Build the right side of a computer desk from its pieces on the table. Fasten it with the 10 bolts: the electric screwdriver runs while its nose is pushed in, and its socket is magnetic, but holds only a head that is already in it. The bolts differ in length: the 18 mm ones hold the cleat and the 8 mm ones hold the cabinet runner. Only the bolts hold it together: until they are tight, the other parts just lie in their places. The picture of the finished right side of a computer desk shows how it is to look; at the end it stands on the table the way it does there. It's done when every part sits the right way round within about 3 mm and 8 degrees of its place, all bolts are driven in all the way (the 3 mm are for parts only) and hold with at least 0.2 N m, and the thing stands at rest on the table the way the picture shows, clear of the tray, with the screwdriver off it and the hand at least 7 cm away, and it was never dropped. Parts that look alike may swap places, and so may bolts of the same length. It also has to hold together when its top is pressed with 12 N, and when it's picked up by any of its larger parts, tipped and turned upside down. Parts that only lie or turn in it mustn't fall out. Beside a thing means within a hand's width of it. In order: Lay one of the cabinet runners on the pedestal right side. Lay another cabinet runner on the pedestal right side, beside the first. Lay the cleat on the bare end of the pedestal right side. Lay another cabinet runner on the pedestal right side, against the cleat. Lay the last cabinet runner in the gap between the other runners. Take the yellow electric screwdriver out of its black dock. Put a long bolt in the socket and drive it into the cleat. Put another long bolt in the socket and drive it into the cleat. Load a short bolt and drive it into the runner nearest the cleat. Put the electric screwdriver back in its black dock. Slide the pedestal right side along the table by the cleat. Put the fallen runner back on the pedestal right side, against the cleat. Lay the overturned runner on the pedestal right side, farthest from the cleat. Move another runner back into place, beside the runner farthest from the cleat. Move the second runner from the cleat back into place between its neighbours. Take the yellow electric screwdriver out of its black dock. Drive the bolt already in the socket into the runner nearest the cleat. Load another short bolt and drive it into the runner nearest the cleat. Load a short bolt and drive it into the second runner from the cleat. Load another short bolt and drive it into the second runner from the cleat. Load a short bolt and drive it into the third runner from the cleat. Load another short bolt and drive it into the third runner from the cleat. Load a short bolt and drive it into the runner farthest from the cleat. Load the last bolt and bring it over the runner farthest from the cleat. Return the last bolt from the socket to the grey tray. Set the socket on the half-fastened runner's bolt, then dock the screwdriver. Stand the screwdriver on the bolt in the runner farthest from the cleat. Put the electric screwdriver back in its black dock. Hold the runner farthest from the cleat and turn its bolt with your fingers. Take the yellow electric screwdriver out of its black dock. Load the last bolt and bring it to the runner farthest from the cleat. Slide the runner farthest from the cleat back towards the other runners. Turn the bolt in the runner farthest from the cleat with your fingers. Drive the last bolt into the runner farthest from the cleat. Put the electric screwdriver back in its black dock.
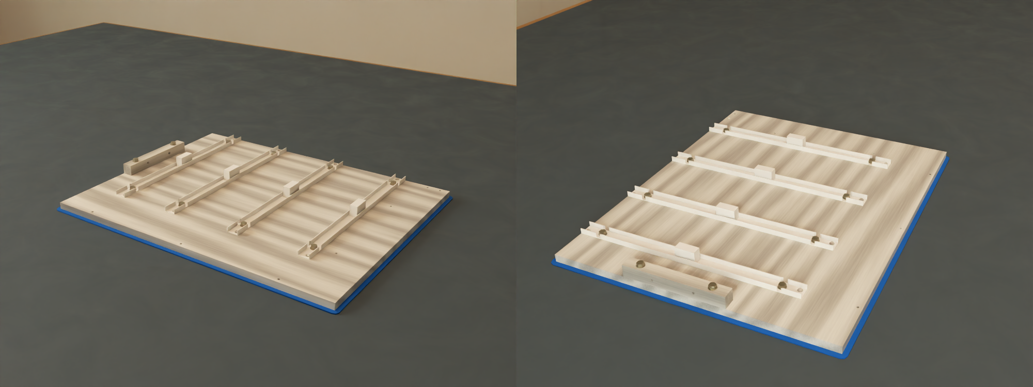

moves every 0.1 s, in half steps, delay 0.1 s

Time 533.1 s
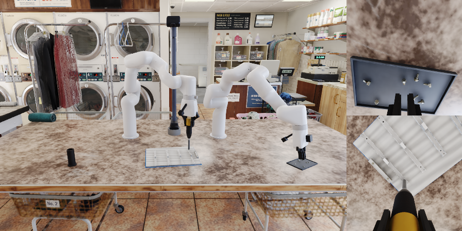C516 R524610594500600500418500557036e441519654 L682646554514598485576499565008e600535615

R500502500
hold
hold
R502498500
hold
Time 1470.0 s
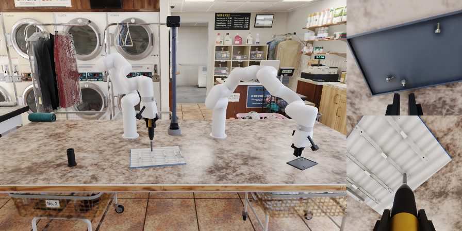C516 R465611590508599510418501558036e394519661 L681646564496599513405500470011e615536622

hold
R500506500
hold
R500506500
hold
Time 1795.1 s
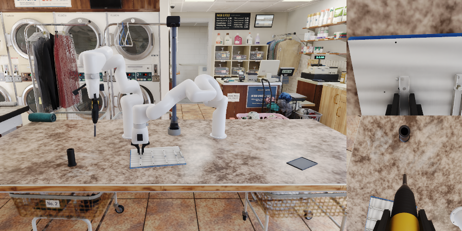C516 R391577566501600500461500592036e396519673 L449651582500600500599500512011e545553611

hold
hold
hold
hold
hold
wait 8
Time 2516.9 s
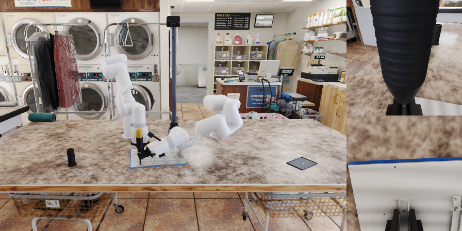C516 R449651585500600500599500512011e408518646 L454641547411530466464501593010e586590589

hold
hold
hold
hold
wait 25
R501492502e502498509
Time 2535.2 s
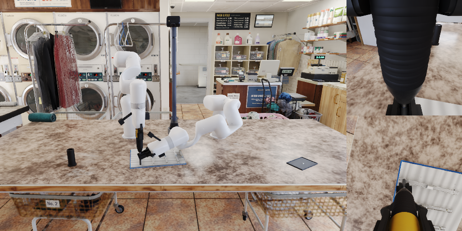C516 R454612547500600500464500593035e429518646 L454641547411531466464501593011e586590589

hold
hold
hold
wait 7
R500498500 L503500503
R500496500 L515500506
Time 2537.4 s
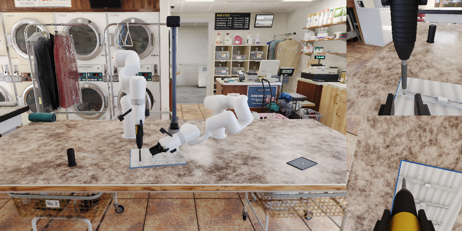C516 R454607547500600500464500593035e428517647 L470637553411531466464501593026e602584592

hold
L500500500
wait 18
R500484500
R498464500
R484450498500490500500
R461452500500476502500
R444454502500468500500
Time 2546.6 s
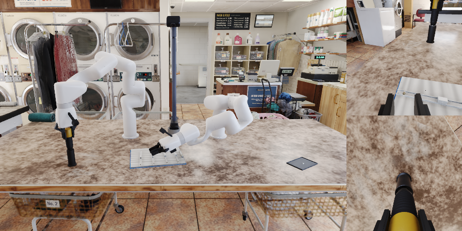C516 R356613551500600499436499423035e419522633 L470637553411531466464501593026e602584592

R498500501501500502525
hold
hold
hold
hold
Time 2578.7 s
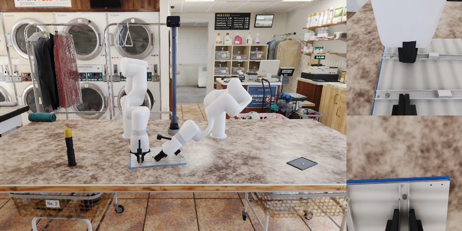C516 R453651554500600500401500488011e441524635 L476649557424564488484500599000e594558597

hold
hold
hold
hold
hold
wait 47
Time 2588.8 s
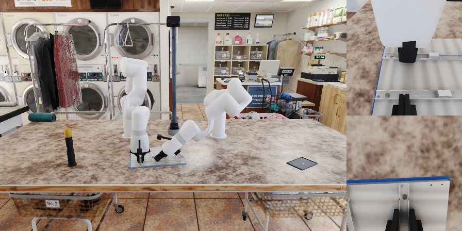C516 R453651554500600500401500488011e441524635 L476649557424564488484500599000e594558597

L502512499
hold
hold
L502514499
hold
hold
L502516499
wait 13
L502518500
hold
hold
L502520500
hold
hold
L502522500
hold
hold
L502524500
hold
hold
L502526500
hold
hold
hold
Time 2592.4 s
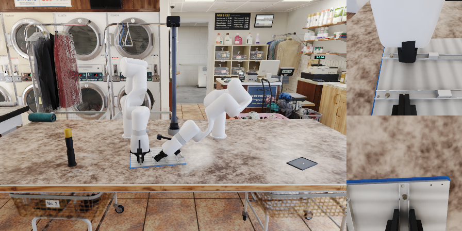C516 R453651554500600500401500488011e441524635 L476649557424563488485501599000e594559597

L502528500
hold
hold
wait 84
R498502500500498500500
R498502500500496500500
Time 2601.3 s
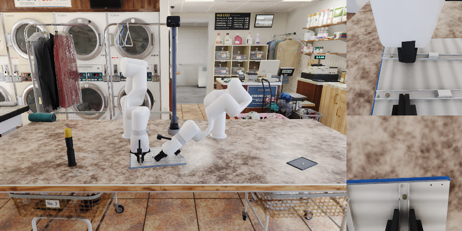C516 R453651554500600500401500488011e441524635 L476649557424563488485501599000e594559596

R496502499500496500500
R496502499500494500500
hold
hold
hold
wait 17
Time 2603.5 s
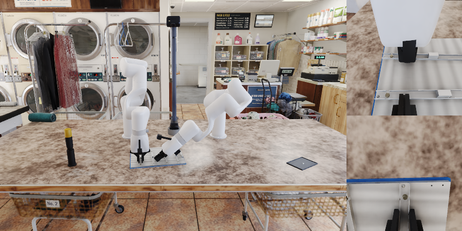C516 R453651554500600500401500487011e441524635 L476649557424563488485501599000e594559596

hold
hold
hold
hold
hold
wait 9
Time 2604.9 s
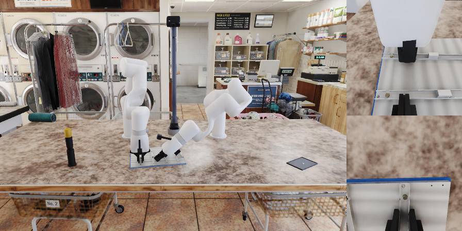C516 R453651554500600500401500487011e441524635 L476649557424563488485501599000e594559596

hold
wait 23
R494502499
R492502498
R490502498
hold
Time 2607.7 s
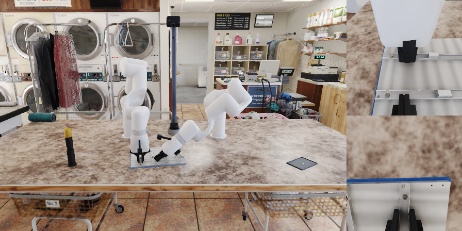C516 R453651554501600500401501486011e441524635 L476649557424563488485501599000e594559596

hold
R490502498500496502500
hold
hold
hold
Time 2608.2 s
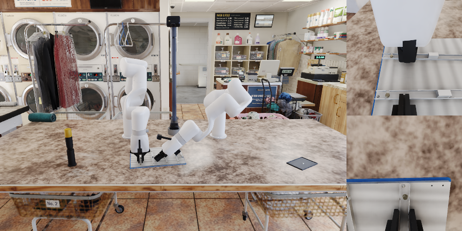C516 R453651554501600500401501486011e441524635 L476649557424563488485501599000e594559596

hold
hold
hold
hold
hold
hold
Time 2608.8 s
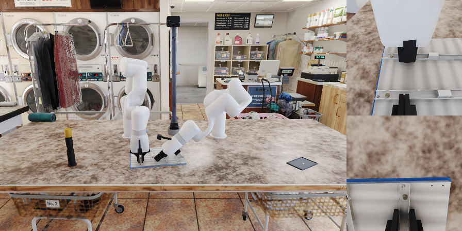C516 R453651554501600500401501486011e441524635 L476649557424563488485501599000e594559596

hold
hold
hold
hold
hold
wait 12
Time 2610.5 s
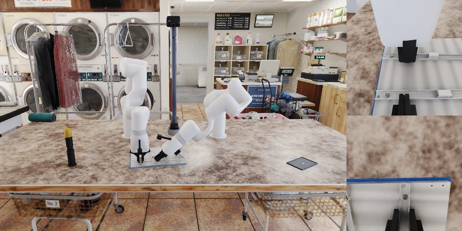C516 R453651554501600500401501486011e441524635 L476649557424563488485501599000e594559596

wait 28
R492502498
R494502499
R496502499
R498502500
R500502500
R502502500
R504502501500496500500
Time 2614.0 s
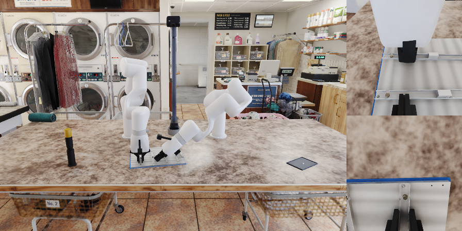C516 R453651554500600500401500486011e441524635 L476649557424563488485501599000e594559596

R508502502
hold
hold
hold
hold
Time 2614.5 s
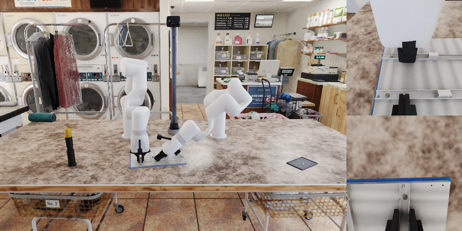C516 R453651554500600500401500487011e441524635 L476649557424563488485501599000e594559596

hold
hold
hold
hold
hold
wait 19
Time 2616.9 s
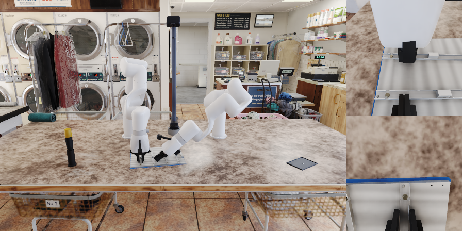C516 R453651554500600500401500487011e441524635 L476649557424563488485501599000e594559596

hold
hold
hold
hold
hold
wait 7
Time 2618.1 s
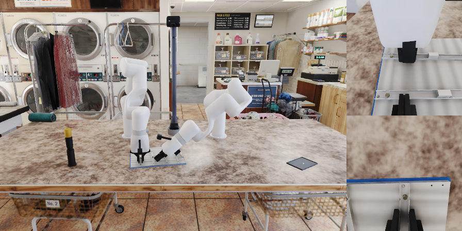C516 R453651554500600500401500487011e441524635 L476649557424563488485501599000e594559596

hold
hold
hold
hold
hold
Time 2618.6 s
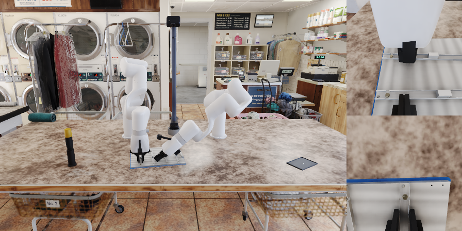C516 R453651554500600500401500487011e441524635 L476649557424563488485501599000e594559596

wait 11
R510502502
R512502503
R514502503
R516502504
hold
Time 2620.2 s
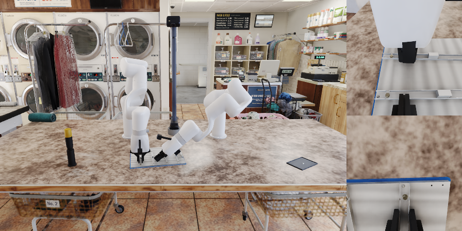C516 R453651554499600500401500487011e441524635 L476649557424563488485501599000e594559596

hold
hold
hold
hold
hold
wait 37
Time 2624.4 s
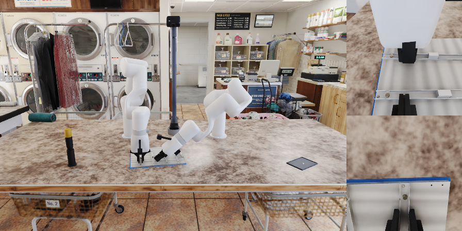C516 R453651554499600500401499487011e442524635 L476649557424563488485501599000e594559596

hold
hold
hold
hold
hold
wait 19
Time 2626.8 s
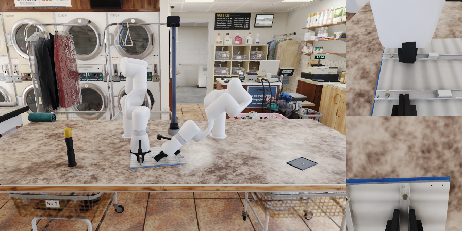C516 R453651554499600500401499487011e442524635 L476649557424563488485501599000e594559596

hold
hold
hold
hold
hold
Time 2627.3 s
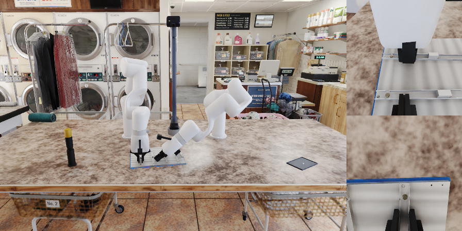C516 R453651554499600500401499487011e442524635 L476649557424563488485501599000e594559596

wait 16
R517502504
R520502503
R522502503
R524502504
R526502504
hold
hold
hold
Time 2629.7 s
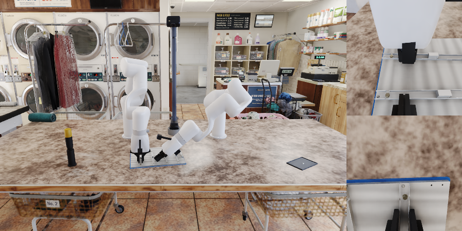C516 R453651554499600500401499487011e442524635 L476649557424563488485501599000e594559596

hold
hold
R528502505
hold
hold
hold
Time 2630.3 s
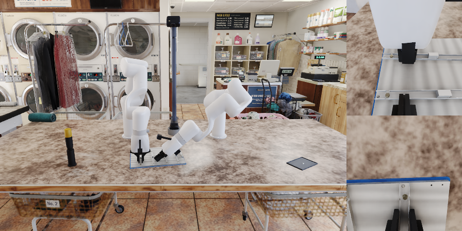C516 R453651554499600500401499487011e442524635 L476649557424563488485501599000e594559596

hold
hold
hold
hold
hold
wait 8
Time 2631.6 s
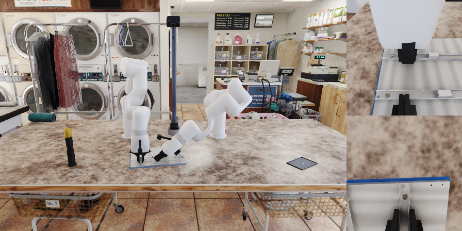C516 R453651554498600500401498487011e442524635 L476649557424563488485501599000e594559596

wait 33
R530502505
R532502506
R533502506
hold
hold
hold
hold
hold
hold
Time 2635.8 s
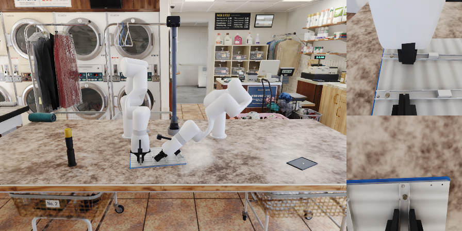C516 R453651554498600500401498488011e442525635 L476649557424563488485501599000e594559596

hold
hold
hold
hold
hold
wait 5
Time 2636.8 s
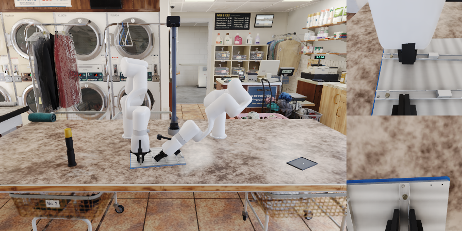C516 R453651554498600500401498488011e442525635 L476649557424563488485501599000e594559596

hold
hold
hold
hold
hold
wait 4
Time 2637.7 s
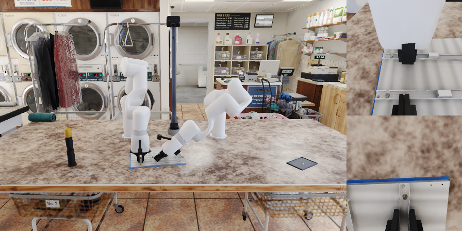C516 R453651554498600500401498488011e442525635 L476649557424563488485501599000e594559596

hold
hold
hold
hold
hold
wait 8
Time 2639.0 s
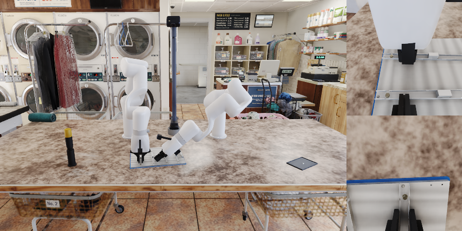C516 R453651554498600500401498488011e442525635 L476649557424563488485501599000e594559596

hold
hold
hold
hold
hold
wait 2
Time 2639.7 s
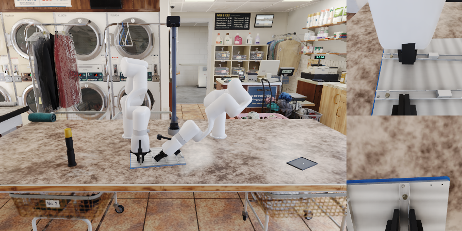C516 R453651554498600500401498488011e442525635 L476649557424563488485501599000e594559596

hold
hold
hold
hold
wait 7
R536502505
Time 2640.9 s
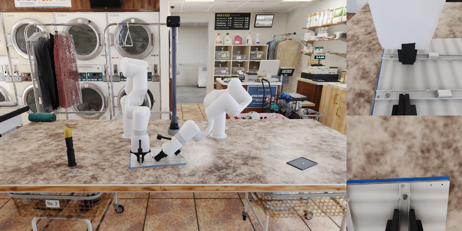C516 R453651554498600500401498488011e442525635 L476649557424563488485501599000e594559596

R538502505
R540502506
R542502506
hold
hold
hold
